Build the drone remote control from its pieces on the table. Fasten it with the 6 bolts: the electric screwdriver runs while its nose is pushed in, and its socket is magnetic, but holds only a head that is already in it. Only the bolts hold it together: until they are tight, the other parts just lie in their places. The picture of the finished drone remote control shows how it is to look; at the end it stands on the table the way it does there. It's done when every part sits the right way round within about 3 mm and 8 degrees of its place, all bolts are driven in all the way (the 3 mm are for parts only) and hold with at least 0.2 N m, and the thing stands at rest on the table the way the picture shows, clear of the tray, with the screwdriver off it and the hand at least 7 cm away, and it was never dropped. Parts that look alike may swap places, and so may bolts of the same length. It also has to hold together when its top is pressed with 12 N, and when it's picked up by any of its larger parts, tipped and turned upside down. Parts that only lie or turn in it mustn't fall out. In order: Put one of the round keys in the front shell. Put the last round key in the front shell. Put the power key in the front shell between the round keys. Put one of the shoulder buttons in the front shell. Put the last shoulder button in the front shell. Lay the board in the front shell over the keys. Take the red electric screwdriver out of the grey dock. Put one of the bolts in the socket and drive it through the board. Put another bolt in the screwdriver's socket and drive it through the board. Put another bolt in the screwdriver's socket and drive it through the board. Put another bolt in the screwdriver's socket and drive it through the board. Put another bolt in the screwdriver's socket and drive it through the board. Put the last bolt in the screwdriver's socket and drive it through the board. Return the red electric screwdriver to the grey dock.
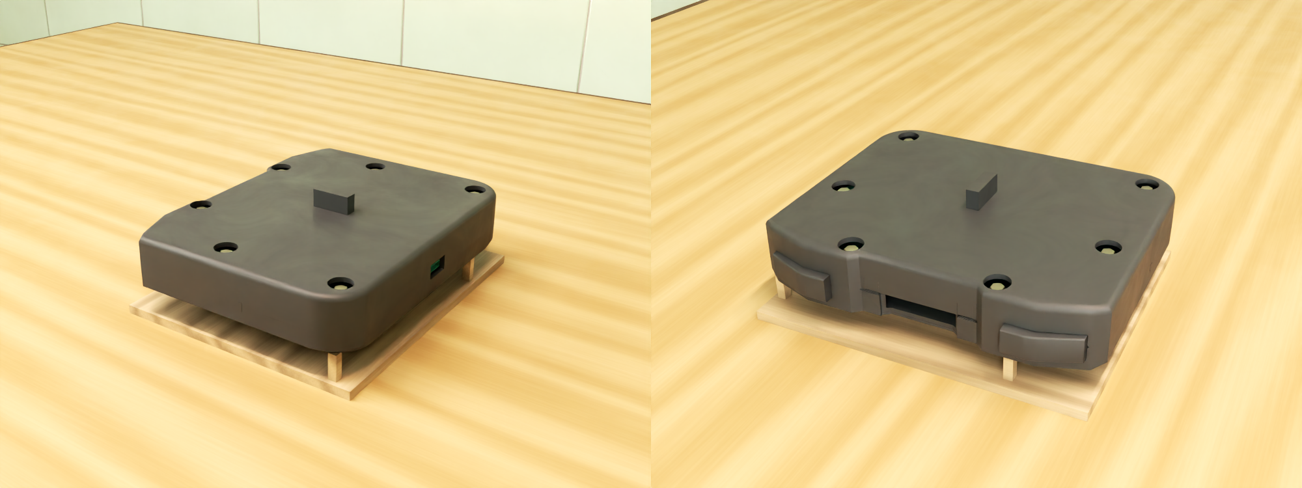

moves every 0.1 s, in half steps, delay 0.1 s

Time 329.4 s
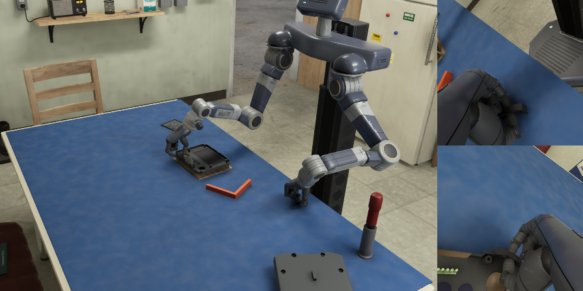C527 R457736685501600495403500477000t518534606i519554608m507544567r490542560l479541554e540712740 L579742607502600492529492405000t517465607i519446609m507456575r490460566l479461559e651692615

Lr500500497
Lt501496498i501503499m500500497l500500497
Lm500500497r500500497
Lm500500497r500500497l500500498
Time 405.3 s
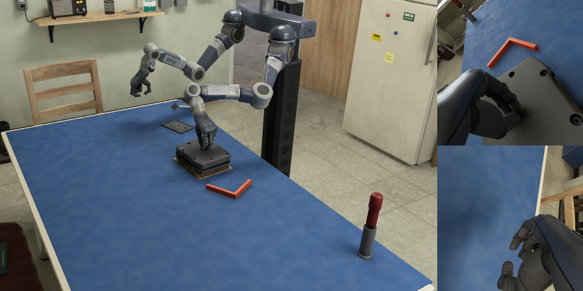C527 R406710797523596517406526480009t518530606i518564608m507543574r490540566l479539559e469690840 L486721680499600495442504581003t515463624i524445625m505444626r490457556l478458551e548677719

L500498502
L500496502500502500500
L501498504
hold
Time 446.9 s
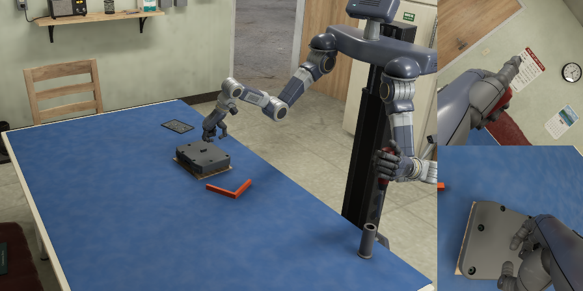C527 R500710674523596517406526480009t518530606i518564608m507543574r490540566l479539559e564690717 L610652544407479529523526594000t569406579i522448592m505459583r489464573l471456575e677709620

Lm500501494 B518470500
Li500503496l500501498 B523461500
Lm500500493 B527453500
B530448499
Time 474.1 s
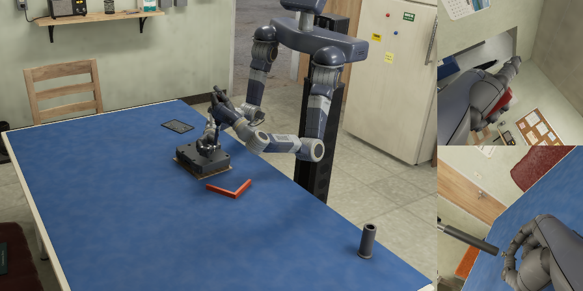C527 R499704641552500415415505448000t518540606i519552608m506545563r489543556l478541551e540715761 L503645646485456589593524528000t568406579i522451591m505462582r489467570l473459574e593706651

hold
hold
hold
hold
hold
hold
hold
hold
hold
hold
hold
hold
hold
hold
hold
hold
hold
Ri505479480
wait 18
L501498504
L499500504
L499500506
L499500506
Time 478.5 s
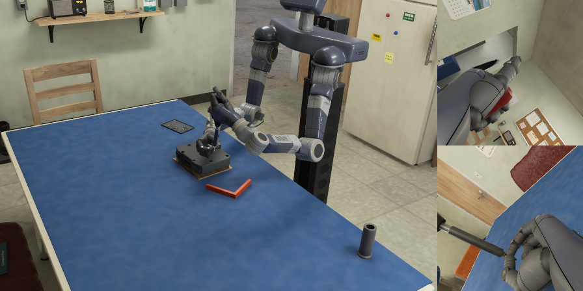C527 R499703641552500415415505448000t518540606i519552608m506545563r489543556l478541551e540715761 L503647646485456589593524528000t568406579i522451591m505462582r489467570l473459574e593706652

hold
L503498504
L504498501
L502498500
L498498500
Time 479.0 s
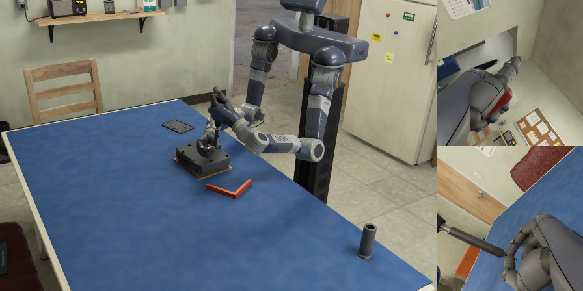C527 R499704641552500415415505448000t518540606i519552608m506545563r489543556l478541551e540715761 L503647646485456589593524528000t568406579i522451591m505462582r489467570l473459574e593706652

L497498505
hold
L501496508l500501498
L503498506m500500493
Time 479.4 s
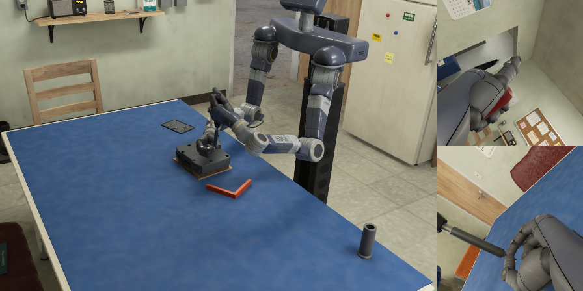C527 R499703641552500415415505448000t518540606i519552608m506545563r489543556l478541551e540715761 L502647646485456589593524528000t568406579i522451591m505462582r489467570l473459574e592706652

Lr500499495
Ll500500497
hold
Li500502495
hold
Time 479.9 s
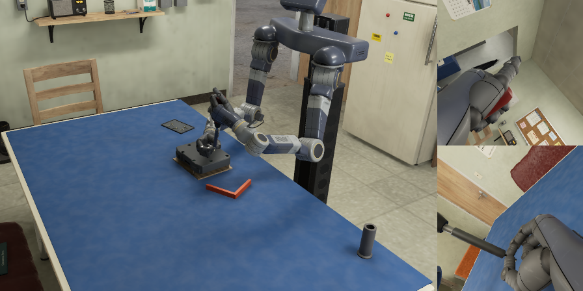C527 R499703641552500415415505448000t518540606i519552608m506545563r489543556l478541551e540715761 L503648646485456589593524528000t568406579i522452591m505462581r489467569l472460573e593706652

hold
hold
hold
hold
hold
hold
hold
hold
Rt504520488
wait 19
Ri506479479
hold
hold
hold
hold
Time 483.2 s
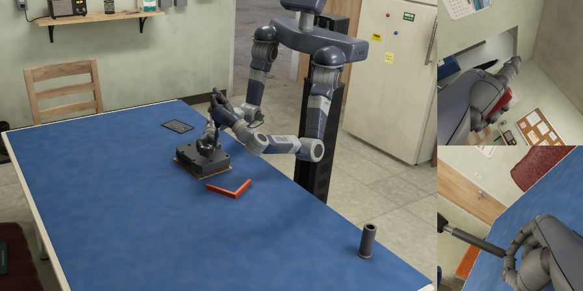C527 R499703641552500415415505448000t518540606i519552608m506545563r489543556l478541551e540715761 L503648646485456589593524528000t568406579i522452591m505462581r489467569l472460573e593706652

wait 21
Ri506479479
hold
hold
hold
hold
hold
hold
hold
hold
hold
Rt504519488
hold
hold
hold
hold
hold
hold
hold
hold
hold
R500500502t502512494i503486489
Rt500502499i500497498
Rt500499500i500501500
Rt500497500i500503500
Rt500496500i500504500
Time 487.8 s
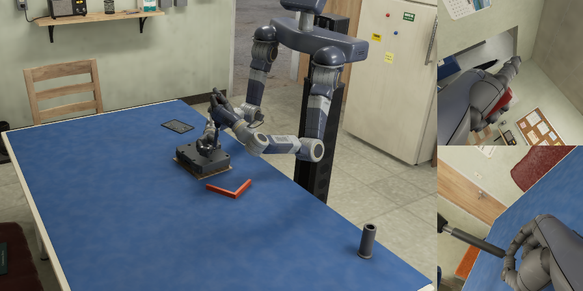C527 R499703641552500415415505448000t518539606i519552609m506545563r489543556l478541551e540715761 L503648646485456589593524528000t568406579i522452591m505462581r489467569l472460573e592706652

Rt500493500i499508500m500500502r500499501l500499501
Rt500493500i499508500m500499506r500500503
Rt500496500r500499504l501498505
Rm500500506r501497505l501499504
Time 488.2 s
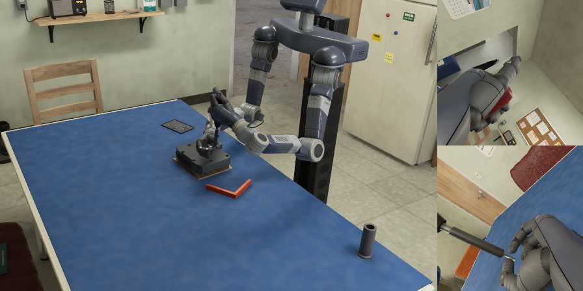C527 R499704641552500415415505448005t518532606i518560608m506544565r490543557l477541552e540715761 L503647646485456589593524528000t568406579i522452591m505462581r489467569l472460573e592706652

Ri500501499m500500506r500498506
R500498508l501500502 L503494504
R493498518501500504500m500500503 L505484503498502500500
R488500525503498507500r500500502l500500502 L506480509
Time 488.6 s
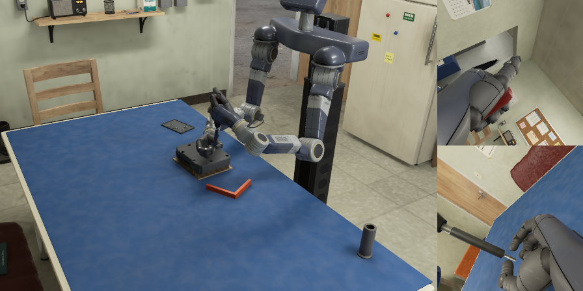C527 R499704641553500415415505448007t518531606i518563608m506544573r490540564l478539556e540715761 L503647646485456589593524528000t568406579i522452591m505462581r489467569l472460573e593706652

R491502528507494513500l500500502 L507484517498504500500
R493504530510490519500t500501500i500499500l500500503 L509494525496506499500
R495504529513488524500t500505498i500496498m500500499r500500499l501500501 L510500533496506499500
R499506529514486530500t500509496i501492496m500500497r500500497l501501498 L509504537496506499500
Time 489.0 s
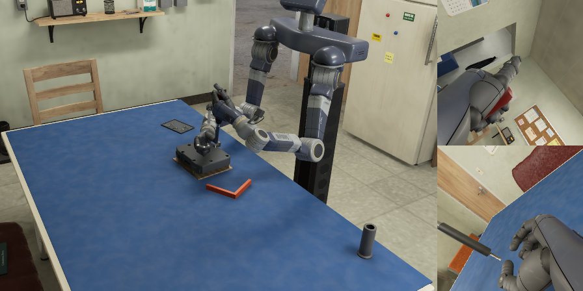C527 R497705646555510417417500444007t518531606i518563607m506544574r490540566l478539559e539715763 L504645649488457590594524524000t568406579i522452591m505462581r489467569l472460573e593706651

R501508528514486532500t501511495i502490495 L509508539494508499500
R501510528516486530500t501507497i501494498m500500497r500500497l501500497 L509512539493508497500
R503508526516484530500t500494503i499505504m500500503r500500502l500499502 L509512537493508497500
R504508524516484532500m500500502r500500502 L511512537494508499500
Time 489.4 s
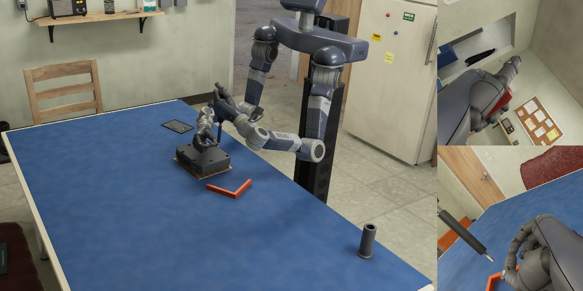C527 R497708653559532425424489436000t518541602i520554603m507544570r490540563l479540556e537715764 L506647657492460591595523519000t568406579i522452591m505462581r489467569l472460573e594708654

R504508522516486532500m500500502l500500502 L509516537494508499500
R504510520516486530500m500500502r500500502l500500501 L507516539494508499500e509506506
R504510522516486530500l500500501 L510516541494508499500
R506512523516486530500r500500501 L512516541494506499500
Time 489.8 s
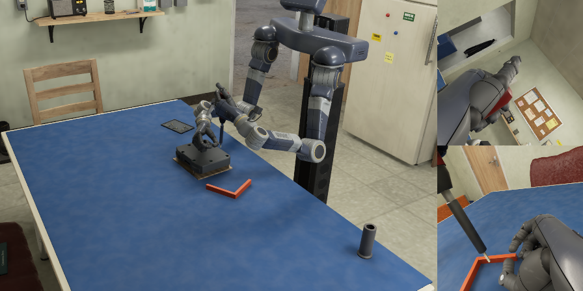C527 R497711657557554437435481426003t518534606i518560608m507543573r490540565l479539559e534714764 L508651664497464593597523512000t568406579i522452591m505462581r489467569l472460573e596710656

R508512521516486530500 L512518541494506499500
R508512519514484532500 L511520539493508497500
R508514519516484532500 L512520541493508497500
R506514521516486530500 L514520540494506499500
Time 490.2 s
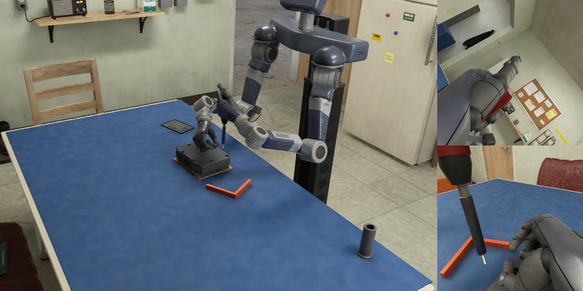C527 R498715662548573451449477417003t518533606i518560608m507543575r490540566l479539560e532714764 L510656673501467594597521506000t568406579i522452591m505462581r489467569l472460573e598712660

R506516519516486530500 L514524540492506500500
R507518517515488528500 L511524539492506500500
R507518513513490524500 L508526533494506499500
R506520511510490519500 L507524527496506499500
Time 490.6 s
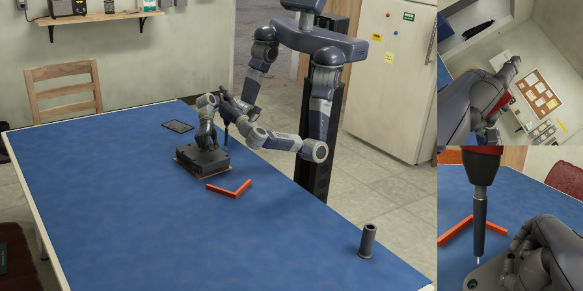C527 R499719667534587465463478410003t518533606i518560608m507543575r490540566l479539560e532714765 L513661681505471596598520501000t568406579i522452591m505462581r489467569l472460573e600714664

R506520509506494511500 L506522519
R505518505503496506500 L504518511
R503508504 L503508506496500501500
L501500504
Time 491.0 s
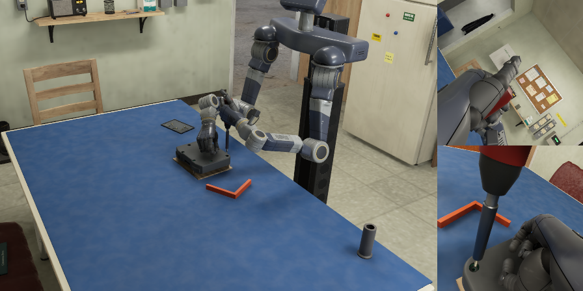C527 R499724669527592471469480407003t518533606i518560608m507543575r490540566l479539560e532714766 L514667685507472596598520498000t568406579i522452591m505462581r489467569l472460573e601715667

hold
hold
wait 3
L502498502500500500500
hold
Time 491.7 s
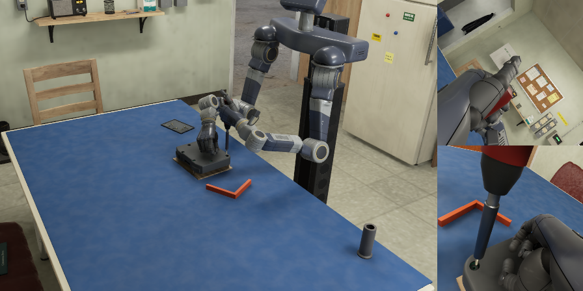C527 R499724669528592471470480407003t518533606i518560608m507543575r490540566l479539560e532714766 L514667685507473596598520498000t568406579i522452591m505462581r489467569l472460573e601715667

hold
hold
hold
hold
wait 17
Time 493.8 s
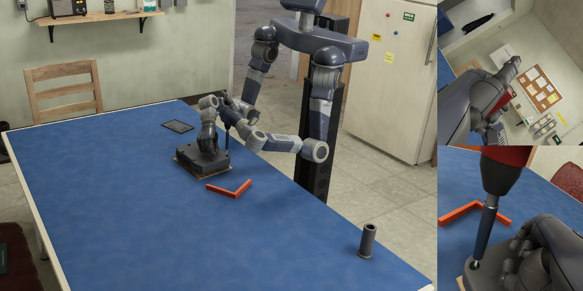C527 R499724669528592471470480407003t518533606i518560608m507543575r490540566l479539560e532714766 L514667685507472596598520498000t568406579i522452591m505462581r489467569l472460573e601715667

hold
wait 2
L502500502
L504506501
L506512499
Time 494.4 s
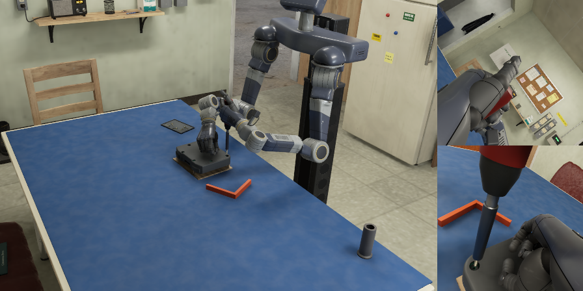C527 R499724669528592471470480407003t518533606i518560608m507543575r490540566l479539560e532714766 L514668685507473596598520498000t568406579i522452591m505462581r489467569l472460573e601715667

L504514499
L502512502
L503508504
L502504502
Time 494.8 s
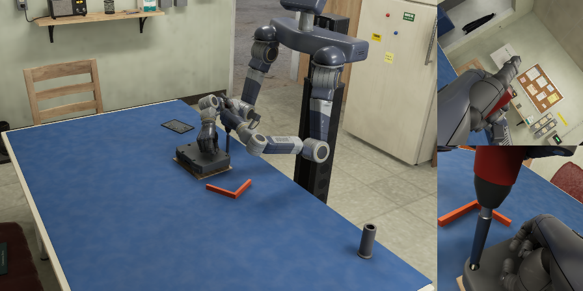C527 R499724669528592471470480407003t518533606i518560608m507543575r490540566l479539560e532714766 L515671685507472596598520498000t568406579i522452591m505462581r489467569l472460573e602716669

hold
L502502500
Ll500501497
hold
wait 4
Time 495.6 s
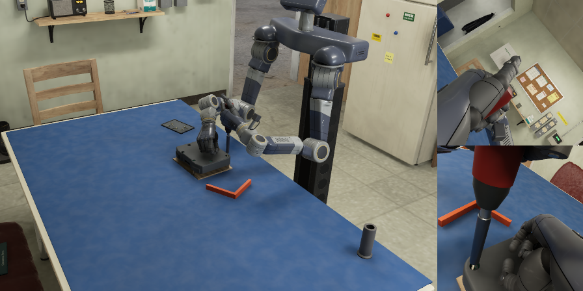C527 R499724669528592471470480407003t518533606i518560608m507543575r490540566l479539560e532714766 L515671685508473596598520498000t568406579i522452591m505462581r489467569l472460573e602716669

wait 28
L498500500
L498498500
L498498500
L498498500
L498498500r499499495
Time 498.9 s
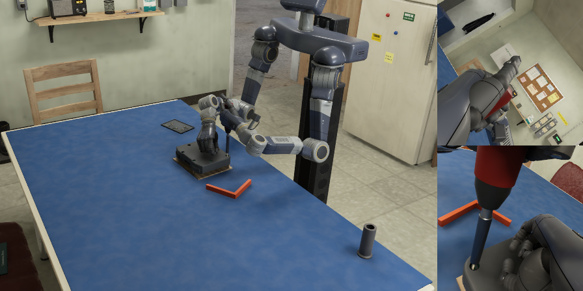C527 R499724669528592471470480407003t518533606i518560608m507543575r490540566l479539560e532714766 L514671684507473596598520498000t568406579i522452591m505462581r489467569l472460573e602716668

hold
Lm500500493
L505498503r500499495
hold
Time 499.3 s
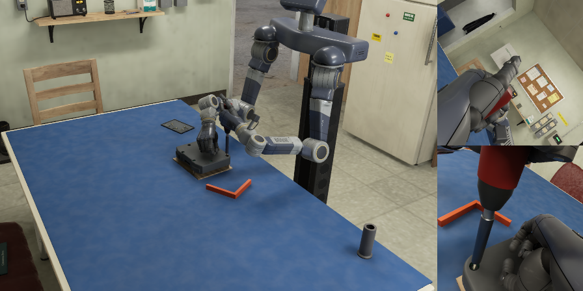C527 R499724669528592471470480407003t518533606i518560608m507543575r490540566l479539560e532714766 L514671684507472596598519498000t568406579i522452591m505462581r489468569l472460573e602716668

L503500504i500502496
hold
hold
hold
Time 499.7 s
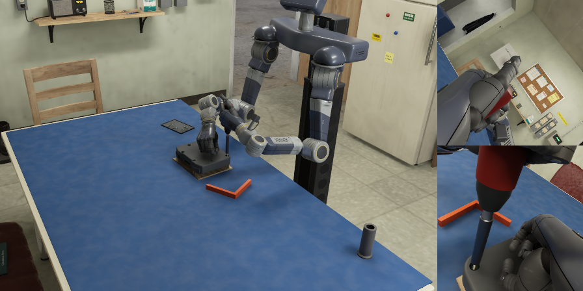C527 R499724669528592471470480407003t518533606i518560608m507543575r490540566l479539560e532714766 L514672684507472596598520498000t568406579i522452591m505463581r489468568l472460573e602716669

hold
hold
hold
hold
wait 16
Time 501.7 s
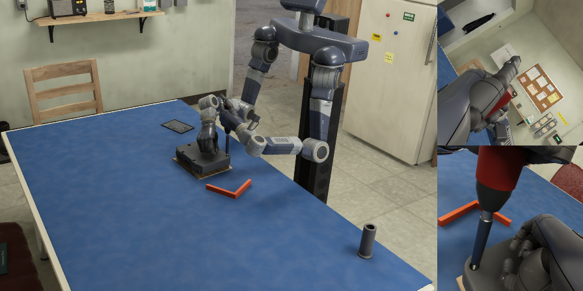C527 R499724669528592471470480407003t518533606i518560608m507543575r490540566l479539560e532714766 L514672684507472596598520498000t568406579i522452591m505463581r489468568l472460573e602716669

hold
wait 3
L502502502
L500508500
L500510500
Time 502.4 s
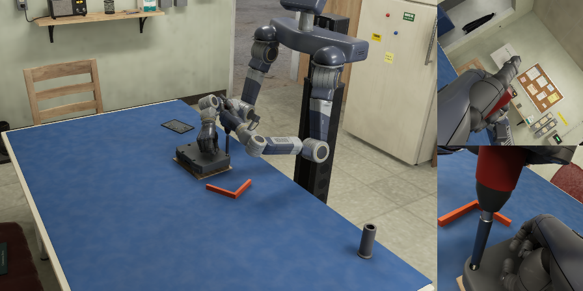C527 R499724669528592471470480407003t518533606i518560608m507543575r490540566l479539560e532714766 L514672684508473596598520498000t568406579i522452591m505463581r489468568l472460573e602716669

L502510502
L503510504
L503510504
L503508504
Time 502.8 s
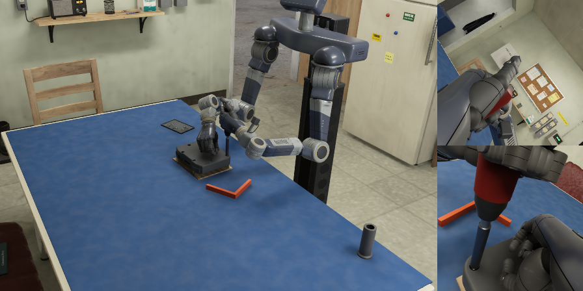C527 R499724669528592471470480407003t518533606i518560608m507543575r490540566l479539560e532714766 L514675684507472596598520498000t568406579i522452591m505463581r489468568l472460573e602716669

L500510502
hold
L500508500
hold
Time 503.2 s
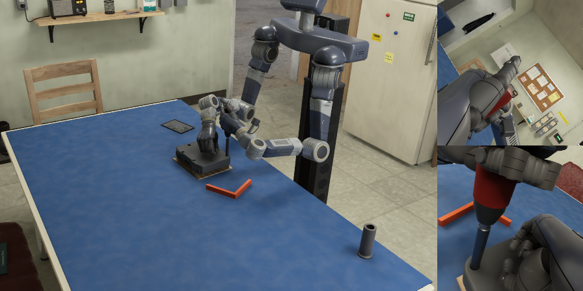C527 R500724669528592471470480407003t518533606i518560608m507543575r490540566l479539560e532714766 L514676685508473596598520498000t568406579i522452591m505463581r489468569l472460573e602716670

hold
L500506500
hold
L500508500
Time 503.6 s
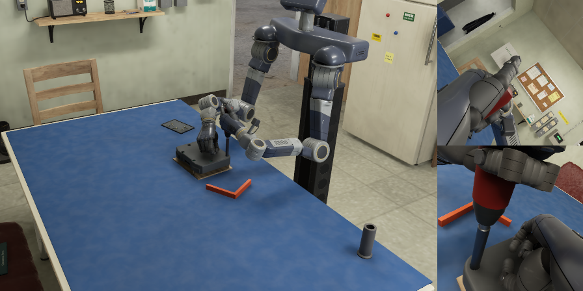C527 R499724669528592471470480407003t518533606i518560608m507543575r490540566l479539560e532714766 L514676685508473596598520498000t568406579i522452591m505463581r489468569l472460573e602716670

hold
hold
hold
hold
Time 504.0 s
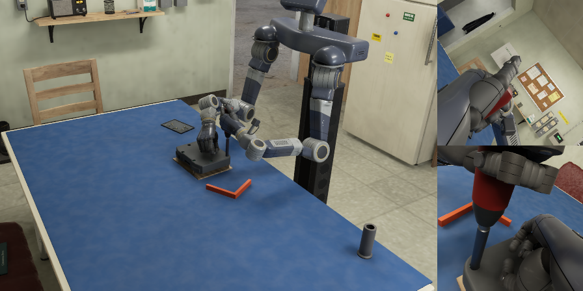C527 R499724669528592471470480407003t518533606i518560608m507543575r490540566l479539560e532714766 L515676685508473596598520498000t568406579i522452591m505463581r489468569l472460573e602716670

hold
L498506498
hold
hold
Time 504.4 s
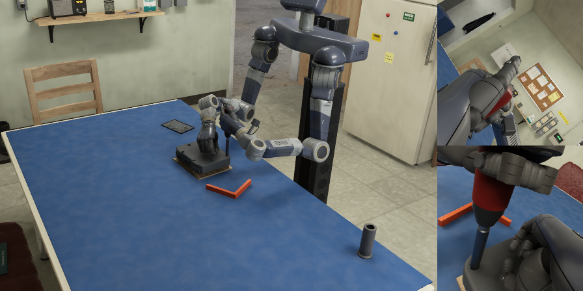C527 R499724669528592471470480407003t518533606i518560608m507543575r490540566l479539560e532714766 L514676685508473596598520498000t568406579i522452591m505463581r489468569l472460573e602716670

L500508500
hold
hold
hold
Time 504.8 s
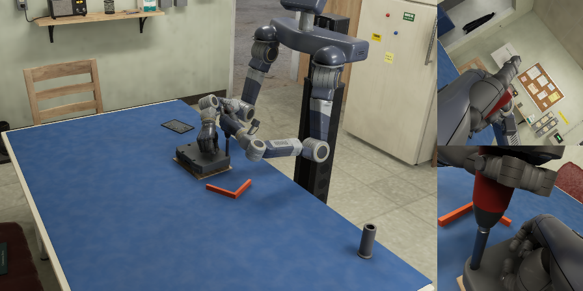C527 R499724669528592471470480407003t518533606i518560608m507543575r490540566l479539560e532714766 L514677685508473596598520498000t568406579i522452591m505463581r489468569l472460573e602716670

hold
L500508500
hold
hold
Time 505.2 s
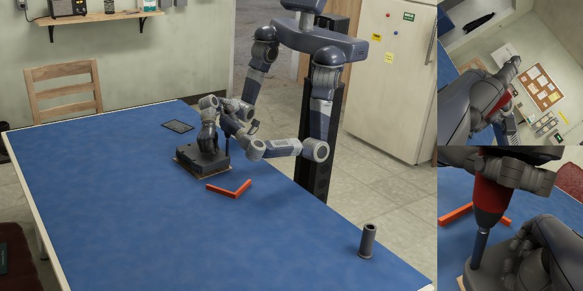C527 R499724669528592471470480407003t518533606i518560608m507543575r490540566l479539560e532714766 L514677685508473596598520498000t568406579i522452591m505463581r489468569l472460573e602716670

hold
hold
hold
L500508498
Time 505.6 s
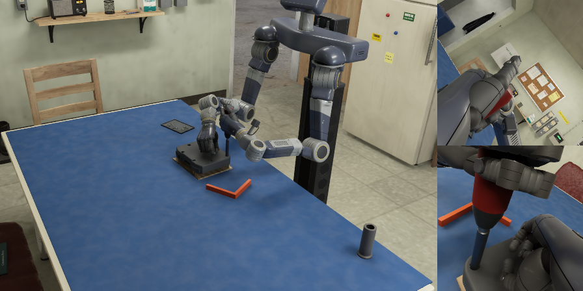C527 R499724669528592471470480407003t518533606i518560608m507543575r490540566l479539560e532714766 L514677685508473596598520498000t568406579i522452591m505463581r489468569l472460573e602716670

hold
hold
hold
hold
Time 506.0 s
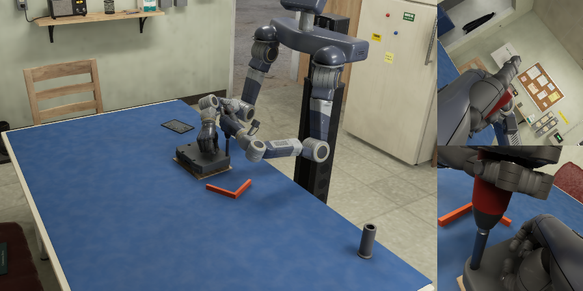C527 R499724669528592471470480407003t518533606i518560608m507543575r490540566l479539560e532714766 L514677684508473596598520498000t568406579i522452591m505463581r489468569l472460573e602716670

hold
hold
hold
Li500503495
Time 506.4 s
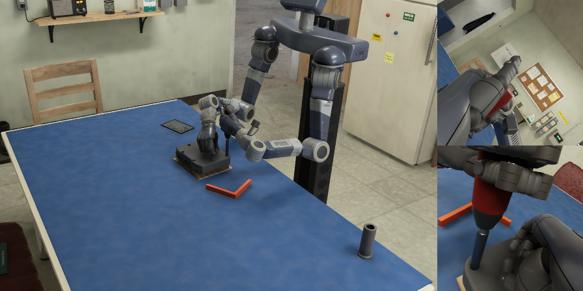C527 R499724669528592471470480407003t518533606i518560608m507543575r490540566l479539560e532714766 L514677684508473596598520498000t569406579i522452591m505462581r489468569l472460573e602716670

hold
hold
hold
hold
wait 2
